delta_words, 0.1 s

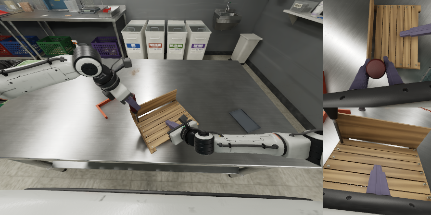R 36 515 310, -41 62 67, 85 0 52, 0. L -127 386 332, 25 94 23, 67 0 -74, 37. Base. Head 2 51. Camera 550, 0 77 63, 100 0 0

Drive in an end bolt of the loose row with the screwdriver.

R right 1 down 5 tipnear 1 L up 3 tipaway 0 close 17 B500500500 E500500
